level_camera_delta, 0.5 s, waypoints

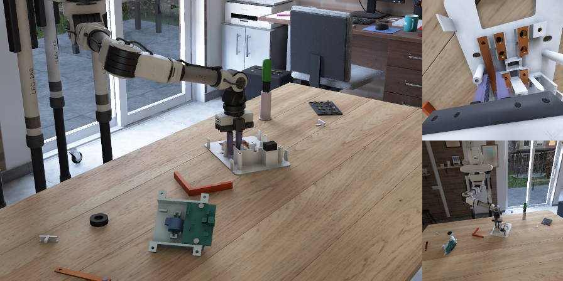R 74 746 1769, 2 100 -5, 92 0 39, 15. Base. Camera 779, 0 37 93, 100 0 0

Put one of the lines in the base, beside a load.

R500500500500501500514 B500500500
